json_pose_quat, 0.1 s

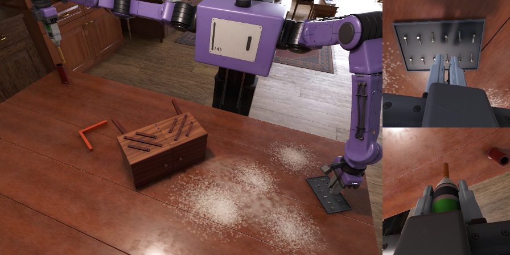R 330 -748 338, 0 0 -100, -24 -97 0, 37. L 434 497 56, -2 2 -100, 94 34 -1, 10. Base. Camera 1066 182 785, -68 -25 -69, -38 93 3
{"right": {"position": [0.330, -0.748, 0.338], "rotation": [0.002, 0.993, -0.121, 0.000], "gripper": 0.037}, "left": {"position": [0.434, 0.497, 0.056], "rotation": [0.014, -0.573, -0.819, -0.005], "gripper": 0.010}, "base": [0.000, 0.000, 0.000]}

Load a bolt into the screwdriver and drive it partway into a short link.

{"right": {"position": [0.330, -0.747, 0.339], "gripper": 0.027}, "left": {"position": [0.436, 0.495, 0.050], "rotation": [0.013, -0.481, -0.877, -0.007]}}
